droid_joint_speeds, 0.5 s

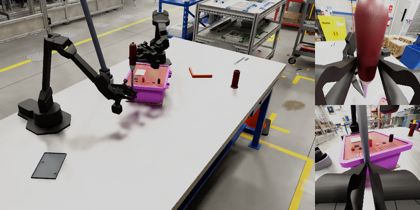R joints 30 12 127 93 64 46, 298 -121 119, -17 93 -31, 98 17 -5, 2. L joints 52 30 67 78 58 91, 299 -106 277, -34 -91 -24, -94 35 1, 35. Camera 1162 -1195 852, -47 72 -52, 83 56 3

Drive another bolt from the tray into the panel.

[0.00, -0.02, 0.00, -0.02, -0.01, 0.03, 1.00, 0.00, 0.00, 0.00, 0.01, 0.00, 0.00, 0.63]
